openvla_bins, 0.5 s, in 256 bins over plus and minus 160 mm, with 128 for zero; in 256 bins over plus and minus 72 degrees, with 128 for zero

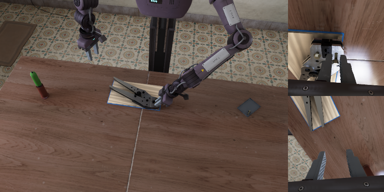R -241 -196 1153, -1 58 82, -52 69 -50, 38. L 74 37 1339, -50 44 75, -18 79 -58, 14. Base. Camera 1170, 1 -58 -81

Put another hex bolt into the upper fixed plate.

128 128 128 128 128 128 88 130 130 129 128 128 128 0 128 128 128
